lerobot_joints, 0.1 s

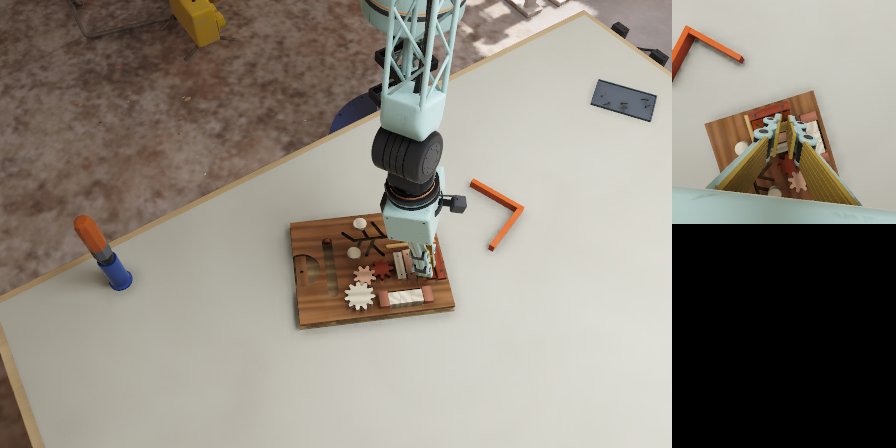R joints 41 63 96 29 23 -107, 690 -481 62, 14 13 -98, 64 -77 -2, 11. Torso joints 295. Base. Camera 1098 -937 1103, -47 29 -83, 54 84 -1
{"j1.pos": 40.6, "j2.pos": 63.1, "j3.pos": 95.7, "j4.pos": 28.8, "j5.pos": 23.5, "j6.pos": -107.4, "grip.pos": 6, "t1.pos": 295.0, "forward.pos": 0.0, "left.pos": 0.0, "turn_left.pos": 0.0}

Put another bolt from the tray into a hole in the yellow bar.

{"j1.pos": 40.5, "j2.pos": 62.5, "j3.pos": 96.1, "j4.pos": 28.6, "j5.pos": 23.7, "j6.pos": -107.0, "grip.pos": 6, "t1.pos": 295.0, "forward.pos": 0.0, "left.pos": 0.0, "turn_left.pos": 0.0}
